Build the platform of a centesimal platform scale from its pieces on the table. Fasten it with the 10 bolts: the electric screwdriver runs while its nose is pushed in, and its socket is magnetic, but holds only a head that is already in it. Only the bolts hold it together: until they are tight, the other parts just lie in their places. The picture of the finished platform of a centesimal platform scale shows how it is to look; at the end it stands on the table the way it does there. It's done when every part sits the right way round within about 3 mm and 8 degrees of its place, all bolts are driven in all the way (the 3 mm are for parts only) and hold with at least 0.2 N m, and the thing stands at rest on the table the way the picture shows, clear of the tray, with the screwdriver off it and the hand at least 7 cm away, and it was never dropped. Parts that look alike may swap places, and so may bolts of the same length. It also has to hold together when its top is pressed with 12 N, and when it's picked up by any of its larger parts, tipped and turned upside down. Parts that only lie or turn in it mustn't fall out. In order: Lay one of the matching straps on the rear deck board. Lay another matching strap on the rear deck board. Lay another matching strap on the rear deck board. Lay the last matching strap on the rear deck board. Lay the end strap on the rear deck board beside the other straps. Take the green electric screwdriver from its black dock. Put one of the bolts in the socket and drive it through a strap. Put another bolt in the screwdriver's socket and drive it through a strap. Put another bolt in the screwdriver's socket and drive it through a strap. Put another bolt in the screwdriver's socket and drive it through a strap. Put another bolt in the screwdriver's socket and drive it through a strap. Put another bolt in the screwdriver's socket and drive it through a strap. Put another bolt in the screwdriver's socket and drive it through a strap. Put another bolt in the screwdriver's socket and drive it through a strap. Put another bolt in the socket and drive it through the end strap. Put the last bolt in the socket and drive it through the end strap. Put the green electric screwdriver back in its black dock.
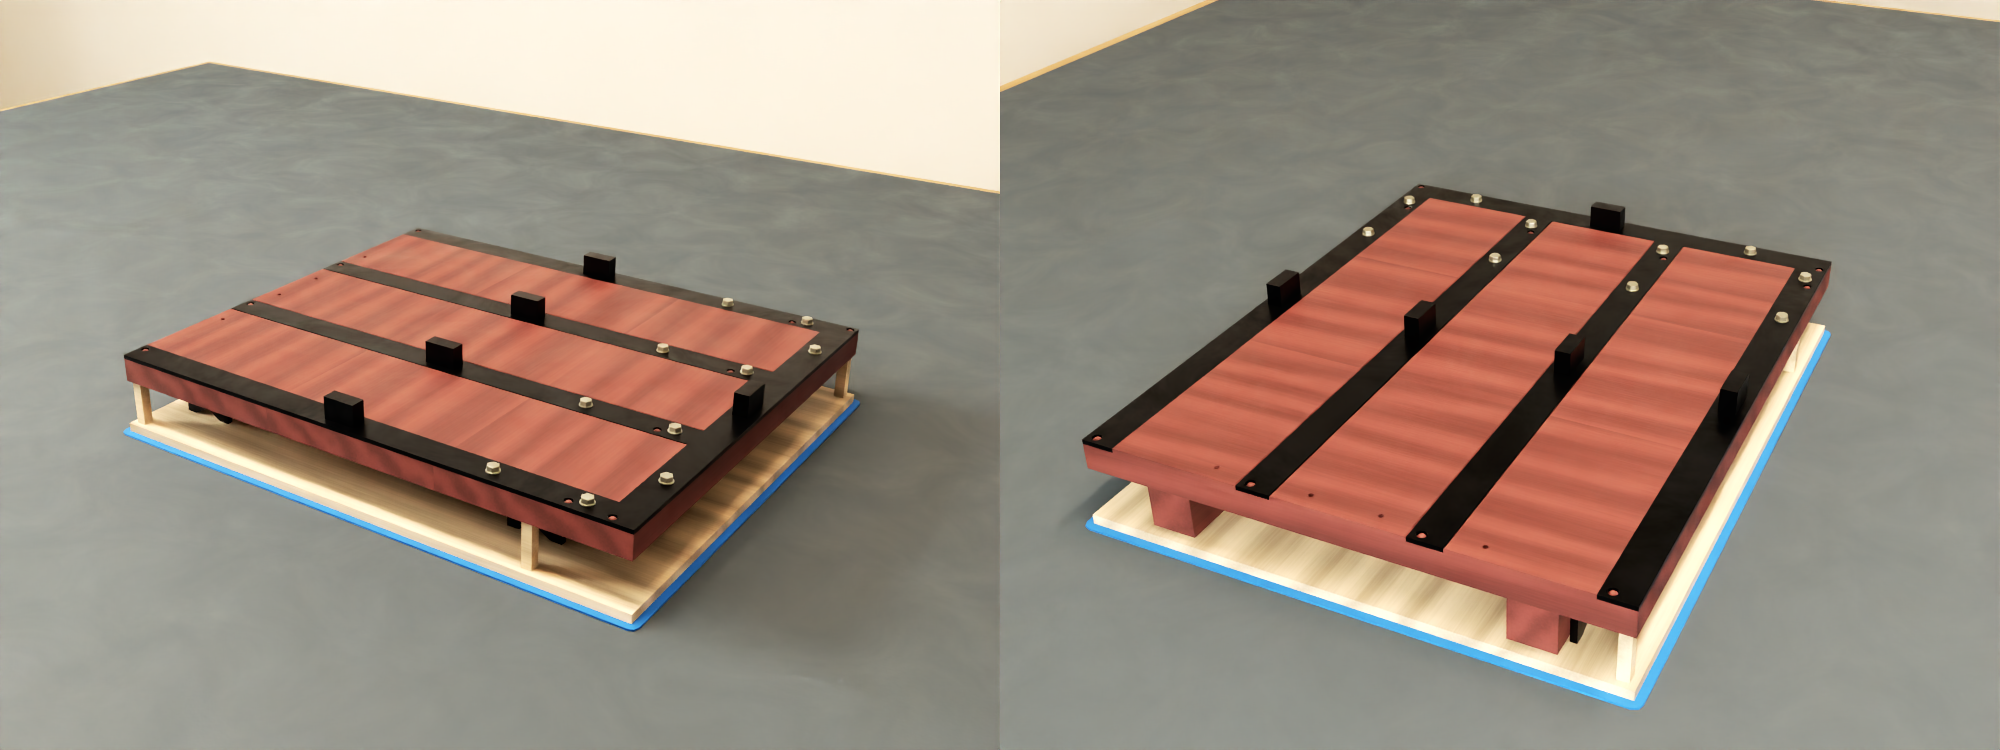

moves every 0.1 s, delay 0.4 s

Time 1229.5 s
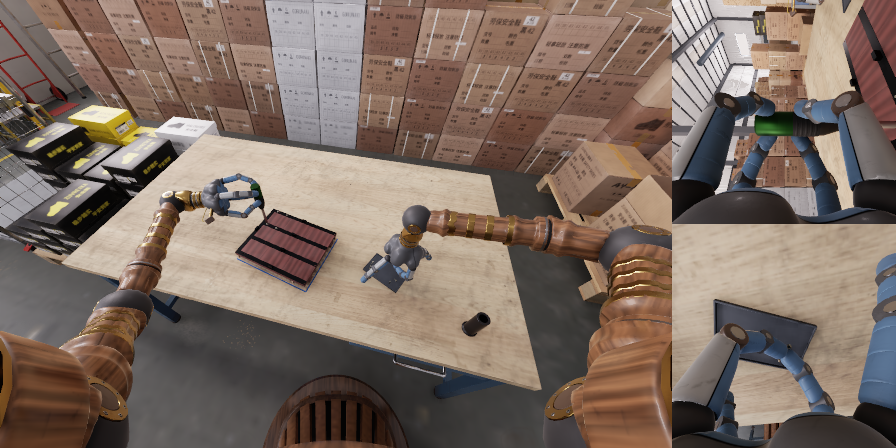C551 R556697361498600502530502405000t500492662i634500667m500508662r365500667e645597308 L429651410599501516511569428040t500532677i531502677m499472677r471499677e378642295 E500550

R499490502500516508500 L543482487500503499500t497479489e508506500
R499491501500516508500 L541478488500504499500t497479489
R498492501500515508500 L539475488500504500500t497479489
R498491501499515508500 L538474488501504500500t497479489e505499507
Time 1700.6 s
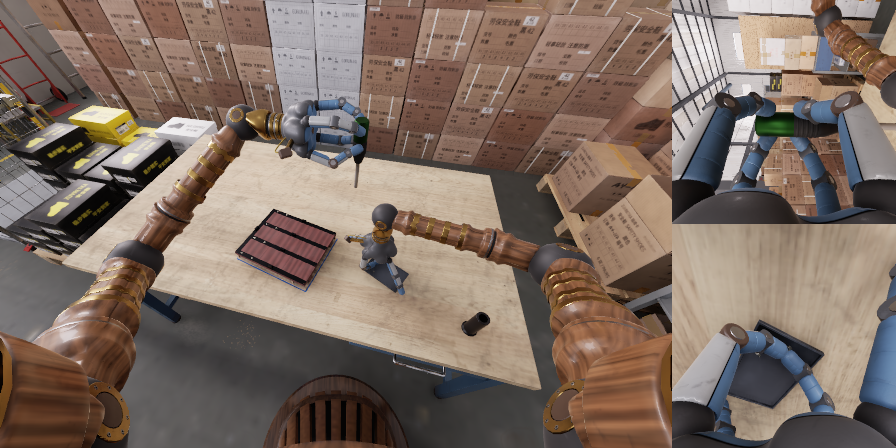C551 R537709370500600500582500558000t500493662i646500657m500508663r355500658e624620316 L513577380599501483487568428039t500530676i530502677m499472676r472498676e384623319 E500550

Ri493500505r505500504 Lt497479488
Ri495500504r505500504 Lt497479488
Ri496500503 Lt497479488
Lt497479488
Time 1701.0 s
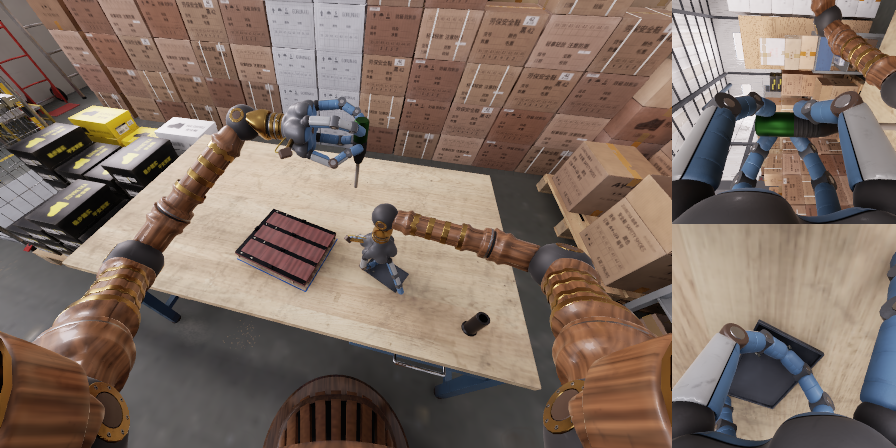C551 R537709370500600500582500558000t500492661i641500662m500508661r360500663e624620316 L513577380599501483487568428039t500530676i530502677m499472676r472498676e384623319 E500550

Lt497479489
R500501499r502500502 Lt497479489
R500500499 Lt497479488
R500498499r501500501 Lt497479488
R500496499r499500499 Lt497479488
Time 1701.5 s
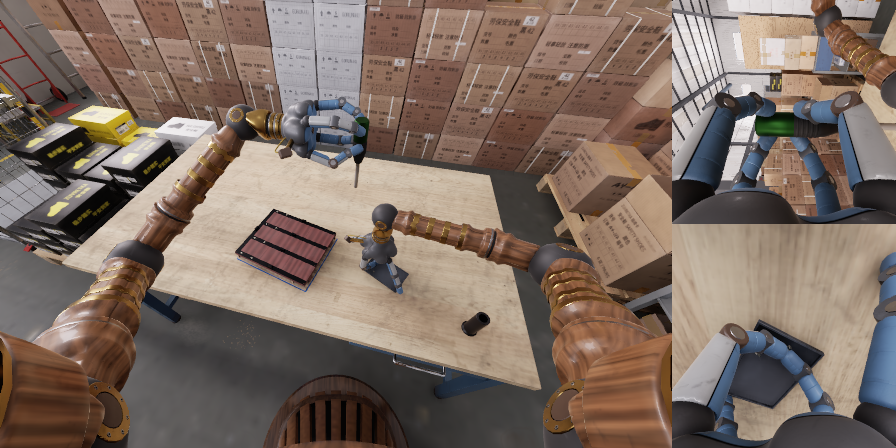C551 R537709370500600500582500558000t500492661i636500665m500508662r362500664e624620316 L513577380599501483487568428039t500530676i530502677m499472676r472498676e384623319 E500550

R500495499 Lt497479488
R499493499 Lt497479488
R499493499 Lt497479489
R500493499500499500500 Lt497479489
R500494499 Lt497479488
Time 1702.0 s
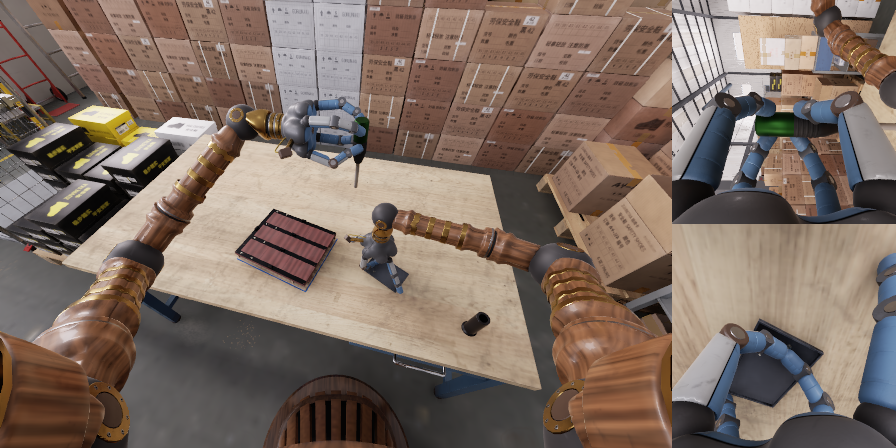C551 R537708370500600500582500558000t500492662i635500667m500508662r363500665e624620316 L513577380599501483487568428039t500530676i530502677m499472676r472498676e384623319 E500550

R500495499 Lt497479488
Lt497479488
Lt497479488
Lt497479488
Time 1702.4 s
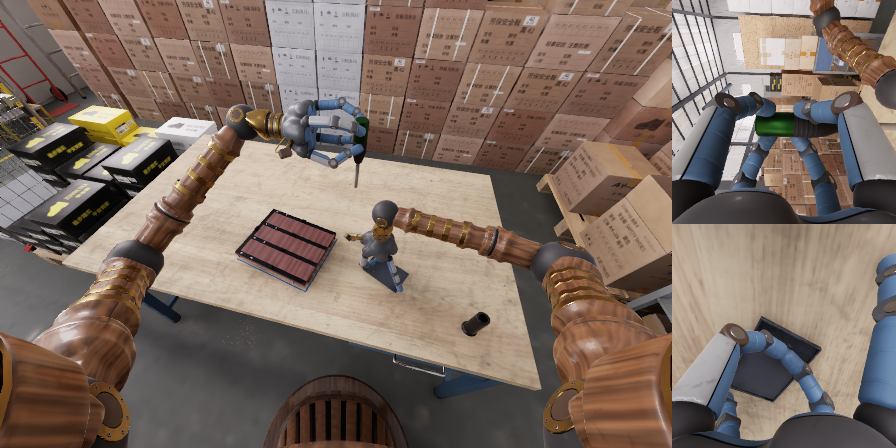C551 R536705370500600500581500558000t500492662i634500667m500508662r364500666e625619316 L513577380599501483487568428039t500530676i530502677m499472676r472498676e384623319 E500550

Lt497479489
Lt497479489
Lt497479488
Lt497479488
Lt497479488
Lt497479488
Lt497479488
Lt497479489
Lt497479489
Lt497479488
Lt497479488
Lt497479488
